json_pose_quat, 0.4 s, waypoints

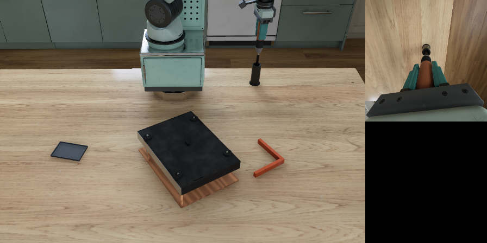R -42 363 245, 0 0 -100, -98 -18 0, 32. Camera 1460 63 1033, -77 -1 -64, -1 100 -1
{"arm": {"position": [-0.042, 0.363, 0.245], "rotation": [0.001, 0.766, -0.642, 0.001], "gripper": 0.032}}

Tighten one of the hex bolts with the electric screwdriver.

{"arm": {"position": [-0.025, 0.352, 0.288], "rotation": [0.001, 0.753, -0.658, 0.001], "gripper": 0.000}}
